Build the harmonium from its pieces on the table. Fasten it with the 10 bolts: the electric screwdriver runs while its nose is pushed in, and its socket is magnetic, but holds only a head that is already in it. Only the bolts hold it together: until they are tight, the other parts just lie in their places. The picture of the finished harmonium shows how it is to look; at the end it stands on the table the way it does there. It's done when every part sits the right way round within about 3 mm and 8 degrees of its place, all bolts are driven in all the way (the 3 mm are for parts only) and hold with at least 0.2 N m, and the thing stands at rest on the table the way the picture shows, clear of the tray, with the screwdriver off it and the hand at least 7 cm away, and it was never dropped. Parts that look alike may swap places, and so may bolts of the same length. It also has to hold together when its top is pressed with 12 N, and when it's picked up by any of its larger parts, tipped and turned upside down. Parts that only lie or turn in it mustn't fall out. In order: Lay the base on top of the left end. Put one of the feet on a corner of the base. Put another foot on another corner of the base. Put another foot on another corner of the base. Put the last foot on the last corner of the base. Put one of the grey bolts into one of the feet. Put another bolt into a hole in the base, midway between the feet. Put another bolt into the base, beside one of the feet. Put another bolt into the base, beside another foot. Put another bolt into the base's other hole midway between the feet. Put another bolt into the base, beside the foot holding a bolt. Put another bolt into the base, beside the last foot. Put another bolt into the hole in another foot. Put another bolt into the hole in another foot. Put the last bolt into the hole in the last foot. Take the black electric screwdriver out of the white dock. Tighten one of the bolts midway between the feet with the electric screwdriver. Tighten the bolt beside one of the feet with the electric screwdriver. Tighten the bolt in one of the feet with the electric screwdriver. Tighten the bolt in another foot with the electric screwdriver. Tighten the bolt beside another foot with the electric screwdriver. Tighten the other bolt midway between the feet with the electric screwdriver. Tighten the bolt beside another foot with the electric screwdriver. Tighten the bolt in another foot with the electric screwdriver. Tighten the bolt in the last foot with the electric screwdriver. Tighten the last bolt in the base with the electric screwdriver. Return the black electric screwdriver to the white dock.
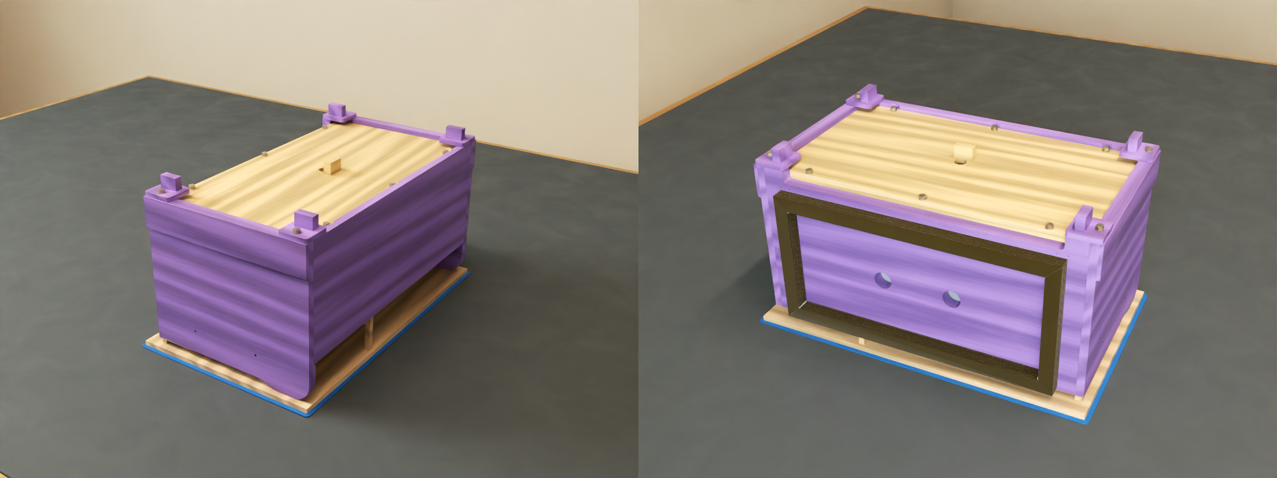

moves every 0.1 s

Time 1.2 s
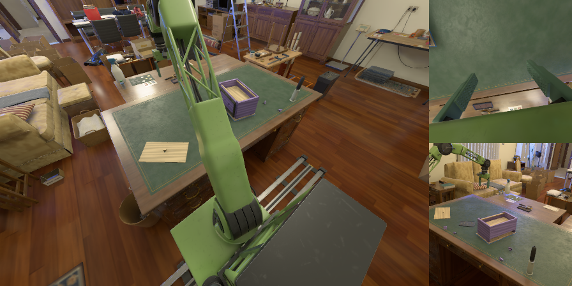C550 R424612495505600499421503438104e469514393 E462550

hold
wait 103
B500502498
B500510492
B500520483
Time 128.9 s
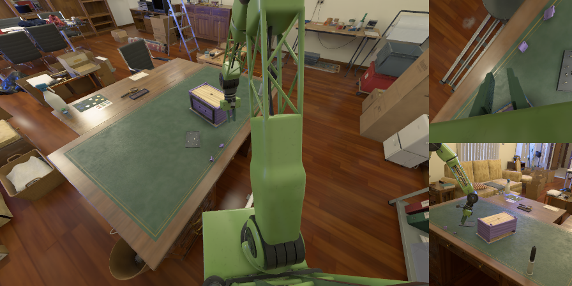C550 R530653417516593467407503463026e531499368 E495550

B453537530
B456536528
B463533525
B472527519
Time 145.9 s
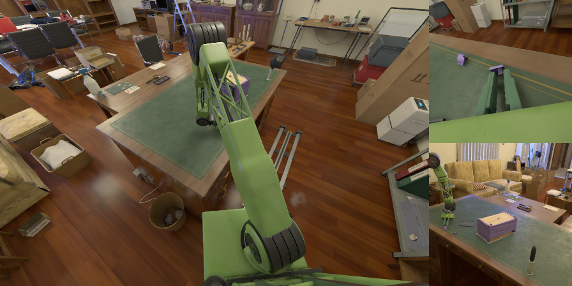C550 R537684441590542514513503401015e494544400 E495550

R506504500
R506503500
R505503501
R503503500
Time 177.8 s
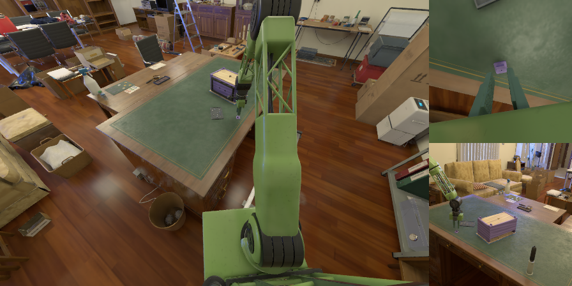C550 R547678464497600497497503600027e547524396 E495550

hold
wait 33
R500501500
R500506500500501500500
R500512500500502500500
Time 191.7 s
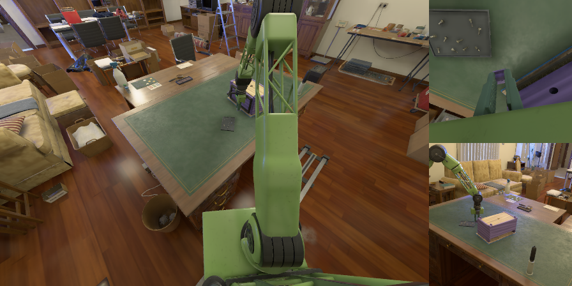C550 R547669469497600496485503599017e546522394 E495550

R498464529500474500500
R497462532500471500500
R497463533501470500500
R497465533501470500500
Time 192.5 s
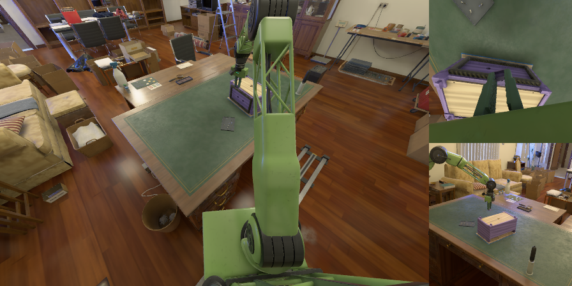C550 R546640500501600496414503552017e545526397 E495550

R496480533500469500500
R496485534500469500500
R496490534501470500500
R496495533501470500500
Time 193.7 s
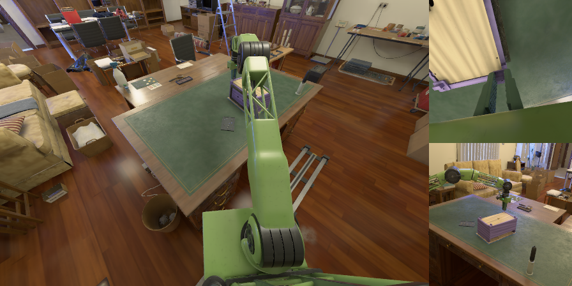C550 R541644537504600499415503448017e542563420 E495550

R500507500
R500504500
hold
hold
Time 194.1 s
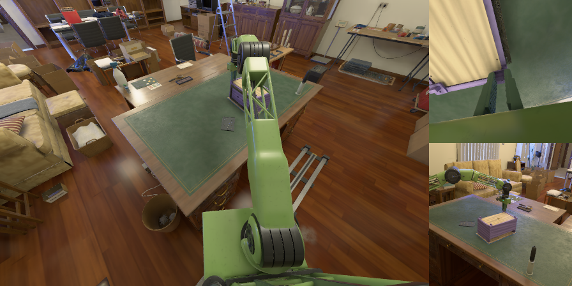C550 R541646537504600500415504448017e542563420 E495550

hold
hold
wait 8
R499502500
R499504500
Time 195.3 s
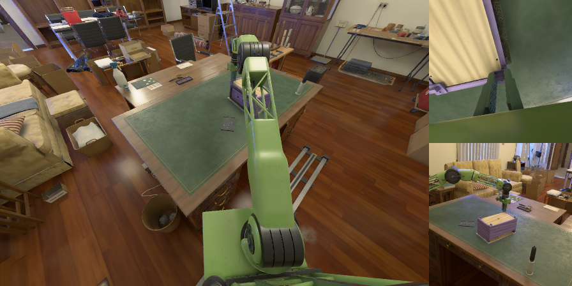C550 R540646538504600500415504448017e542563420 E495550

R500504500
R500503500
R500502500
R500503500
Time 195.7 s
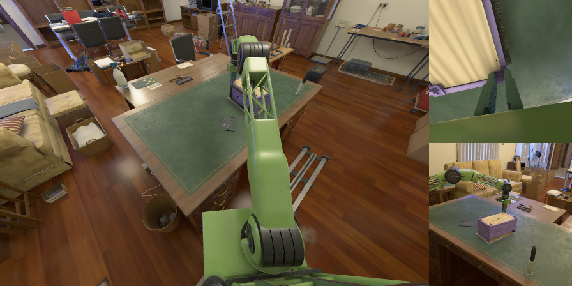C550 R540647538504600500415504448017e542563420 E495550

hold
R500503500
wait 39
R500502500
R500501500
R500500500
hold
R500500500500500500515
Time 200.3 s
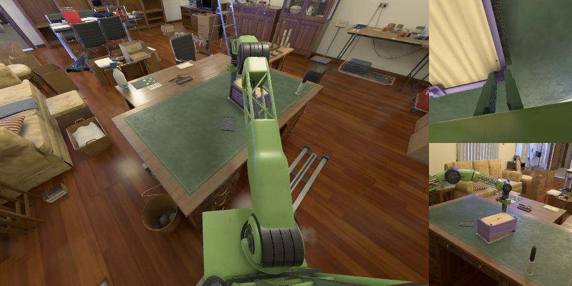C550 R540648537504600500415504448017e542563420 E495550

R500500500500500500506
hold
hold
R500498500
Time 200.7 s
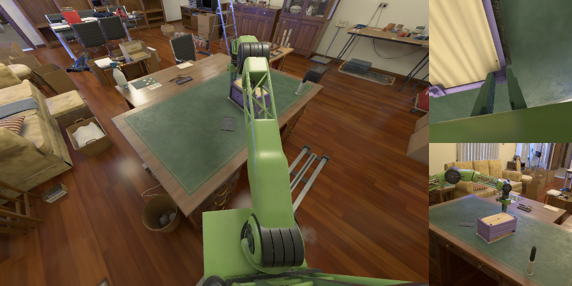C550 R540648537504600500415504448023e542563420 E495550

R500493500
R500488498500499500500
R499483496500498500500
R497483490500495499500
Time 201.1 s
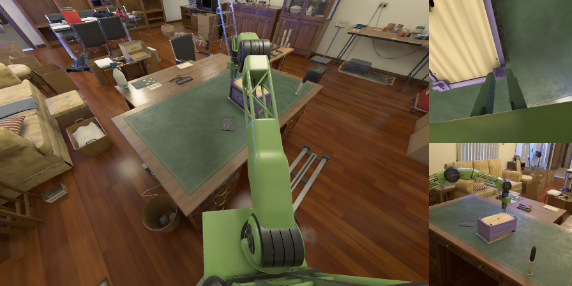C550 R540642536505600500416504446023e542561419 E495550

R493490476499488496500
R490497463499481494491
R487502454499476493500
R487507450499475493500
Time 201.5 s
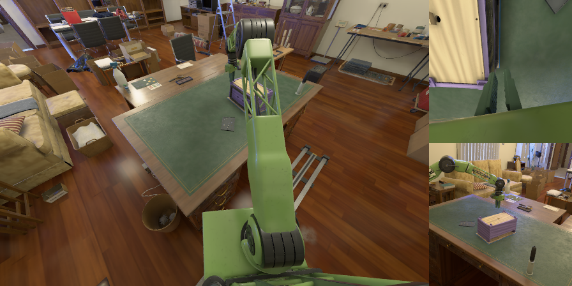C550 R535641520513599502436510424014e538543409 E495550

R486510450499474493500
R487510451499474492500
R486510451499475492500
R487510451499475492500
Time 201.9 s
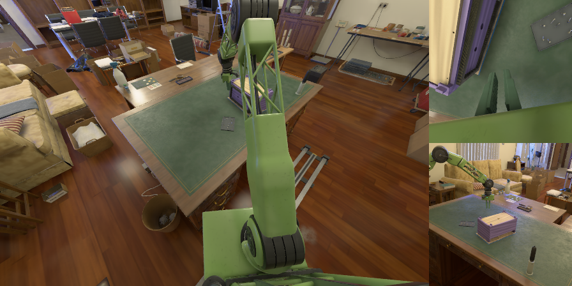C550 R528645502521597507466514407014e531526395 E495550

R488509451498475493500
R487510452498475493500
R487510452499475492500
R486510452499475492500
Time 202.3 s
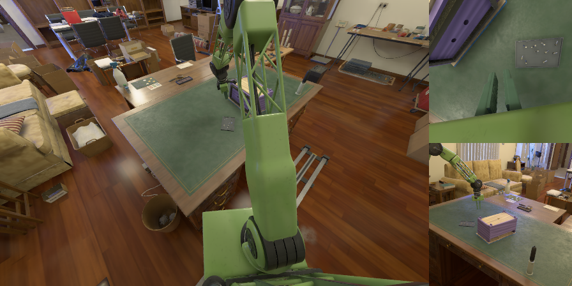C550 R521651478529594517510514402014e524514384 E495550

R486510453498475493500
R486509453498475493500
R486508452499475493500
R486507453499476493500
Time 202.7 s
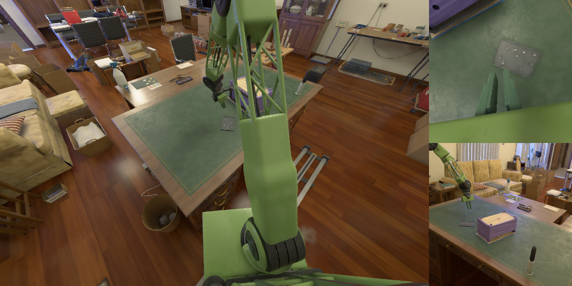C550 R514655456530591527547510413014e518505373 E495550

R488506459499479493500
R490505466499482495500
R493504476499487497500
R496503483499492497500
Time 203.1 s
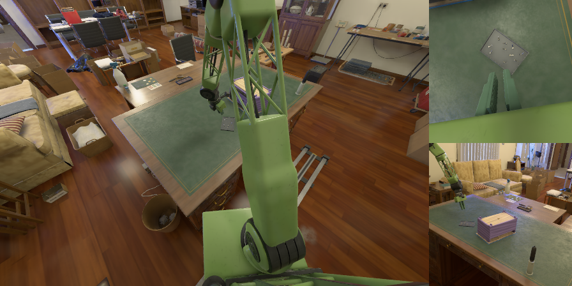C550 R509657442530590533568505427014e514501366 E495550

R496503488499494498500
R497501490499495499500
hold
hold
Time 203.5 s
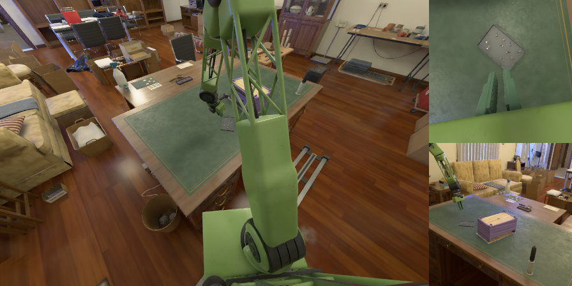C550 R508657439529589534572503430014e513500364 E495550

hold
hold
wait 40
R501499500501500499500
R503496500502500498500
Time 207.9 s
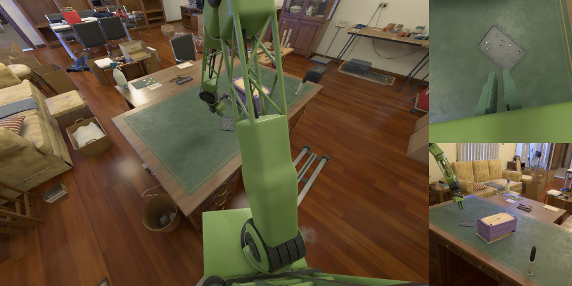C550 R509657439529589534572503430014e513500364 E495550

R506495501504501495500
R511497502507502492500
R515502503510502489500
R518506503512502487500
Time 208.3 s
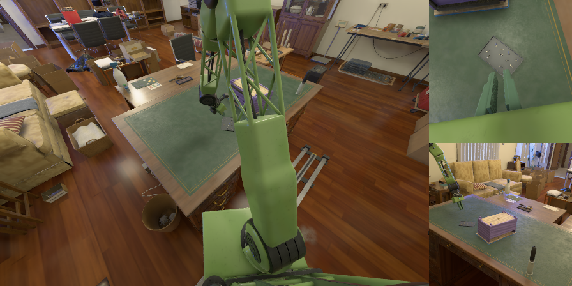C550 R512656440538583541571503429014e510501364 E495550

R518511504513502486500
R518517504513502486500
R517523504513502486500
R517531503513502486500
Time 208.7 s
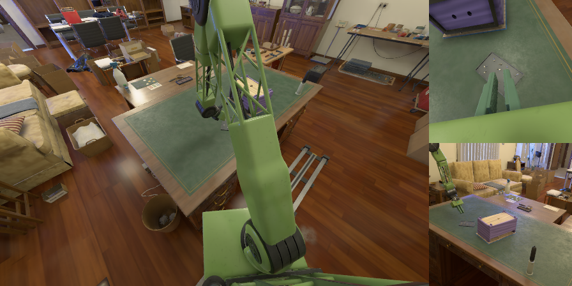C550 R521663442555563555569503428014e502512375 E495550

R515535503511502488500
R511533502508502492500
R506527501505501495500
R503520500
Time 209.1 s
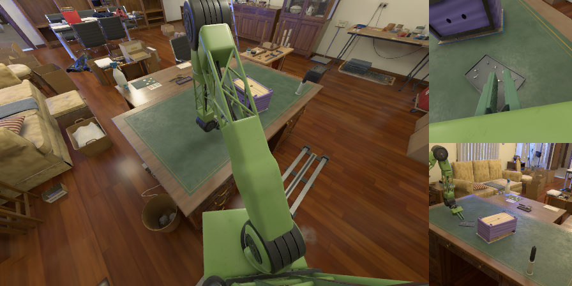C550 R526677443563548561568503427014e495530389 E495550

R501513499
R501508499500500499500
R500506500
hold
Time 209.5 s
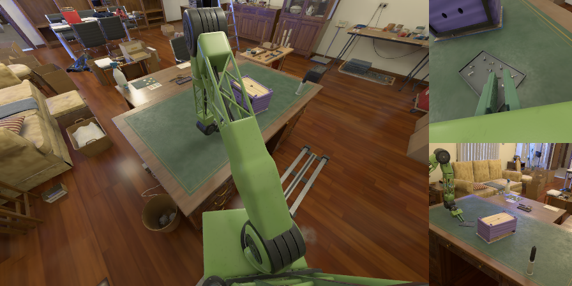C550 R526682443564547561568502427014e493535392 E495550

hold
hold
hold
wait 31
R501500501
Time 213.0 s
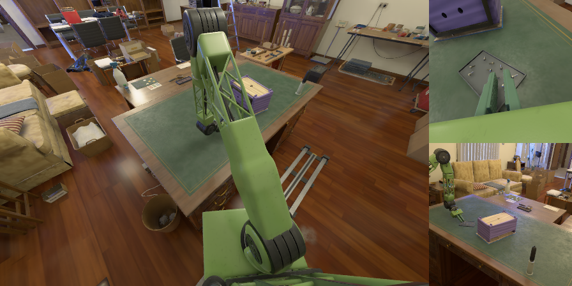C550 R526682443564547561568503427014e493534392 E495550

R505501504500501500500
R510502508500502500500
R514504511
R514505511
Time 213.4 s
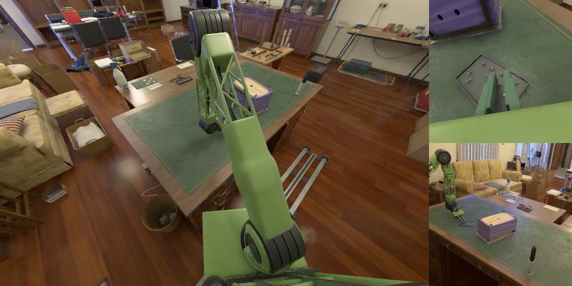C550 R530683447565547560567503425014e497536394 E495550

R511506509
R507506506
R504505503
R501504501
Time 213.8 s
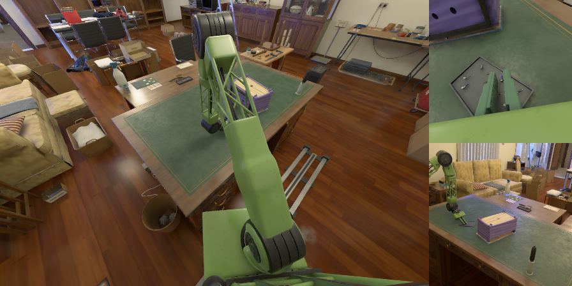C550 R533685449565547560567503425014e500538397 E495550

R500502501
hold
R500500500500500500486
hold
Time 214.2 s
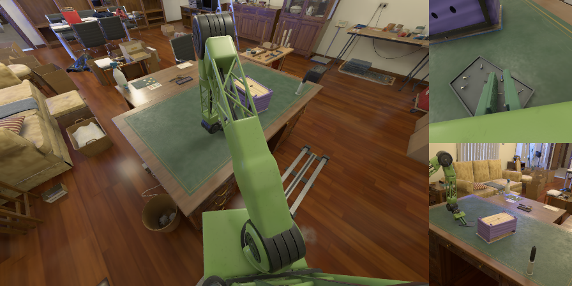C550 R533686449565547560567503425010e500539398 E495550

hold
hold
hold
hold
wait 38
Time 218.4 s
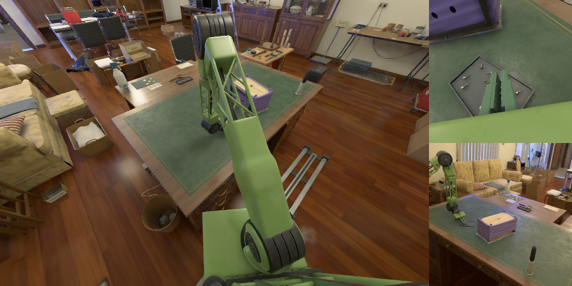C550 R533686449565547560567503425006e499539398 E495550

R500498500
R500494500
R500488500
R500482500501500501500
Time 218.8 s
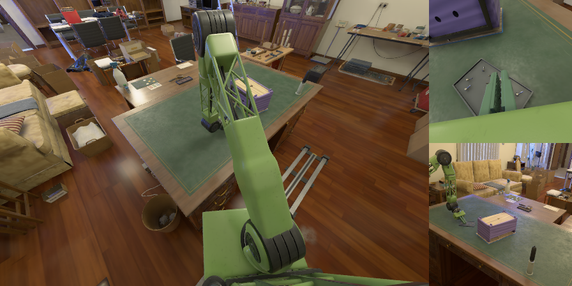C550 R533683449565547560567502425006e500536396 E495550

R502474501501502502500
R506464503501506505500
R510459506501510509500
R515457508502514513500
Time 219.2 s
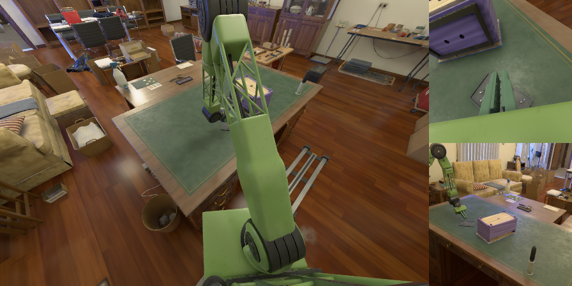C550 R536668451566551555560509420006e506522387 E495550

R519461511502518516500
R521466513503520519500
R521471514503522520500
R522475513503523520500
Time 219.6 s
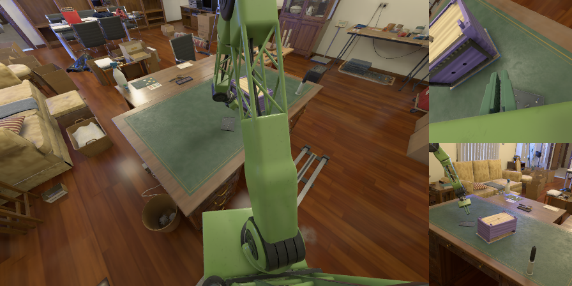C550 R546651458563569535524526406006e521508376 E495550

R522479514503522521500
R522482515503522521500
R522484515503523521500
R521487515504523520500
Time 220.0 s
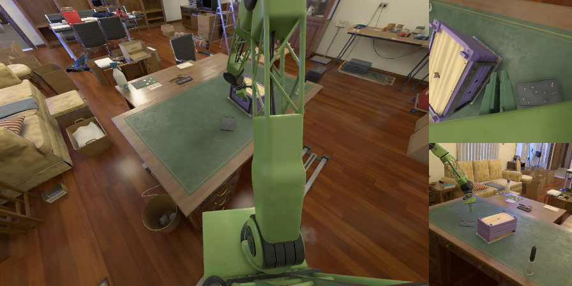C550 R557643464548585519483531407006e536503373 E495550

R521488514504522520500
R520491515503522521500
R520494515503523521500
R520495515503523521500
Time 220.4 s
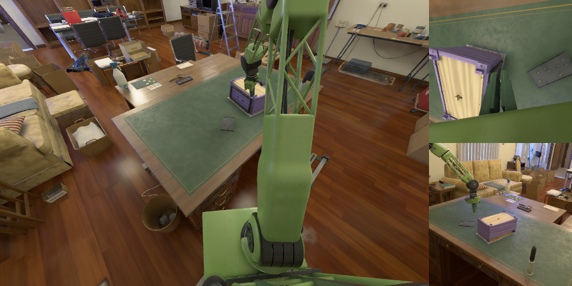C550 R568639471526596511444524421006e549502373 E495550

R520497515504522521500
R520500515504522520500
R518504513503520518500
R514509510502515514500
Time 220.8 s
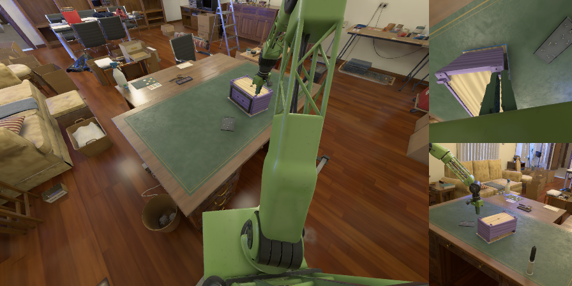C550 R576639476504599511420510441006e563505376 E495550

R509512506502509510500
R504512503501505505500
R501509501
R499507500
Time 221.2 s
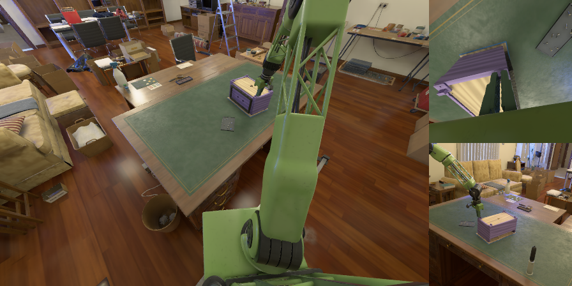C550 R579644477496599512414503449006e567508378 E495550

R500505500
hold
hold
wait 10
R499501499
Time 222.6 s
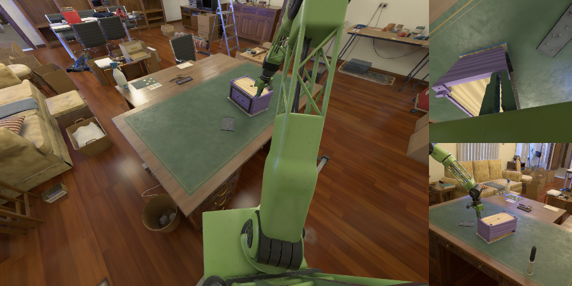C550 R579645477496599512414503448006e567509379 E495550

R499502499
R499503500
R500503500
R500502500
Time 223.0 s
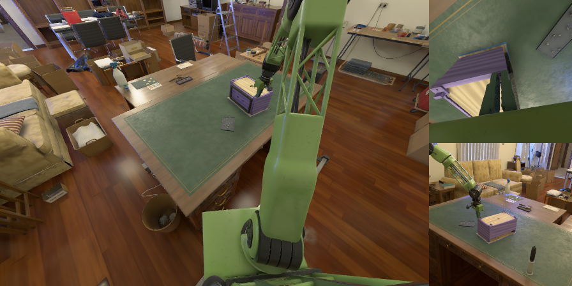C550 R579646477496599512414503448006e567509379 E495550

R500501500
hold
R499502501
R499502500501500500500
hold
R500502500502500501500
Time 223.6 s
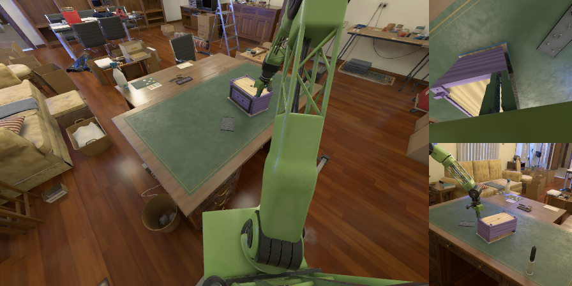C550 R578646477496599514414504449006e567509379 E495550

R500503500503500502500
R500503500503500502500
hold
hold
